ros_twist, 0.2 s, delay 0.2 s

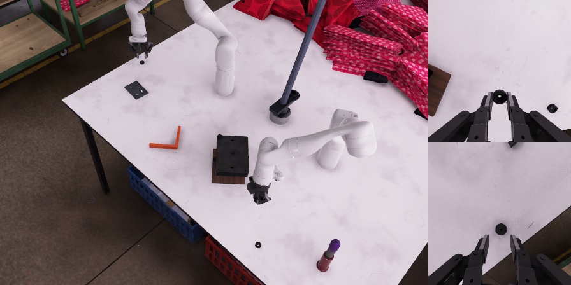R 226 -793 59, 0 0 -100, 71 -70 0, 37. L 485 256 88, 1 0 -100, 31 95 0, 24. Camera 1298 722 1573, -47 -42 -78, -69 72 3

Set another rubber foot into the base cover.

right_twist: {linear: {x: 0.000, y: 0.000, z: 0.000}, angular: {x: 0.00, y: 0.00, z: 0.00}}
right_gripper: {position: 0.037}
left_twist: {linear: {x: -0.068, y: -0.167, z: 0.123}, angular: {x: 0.00, y: 0.00, z: 0.00}}
left_gripper: {position: 0.018}
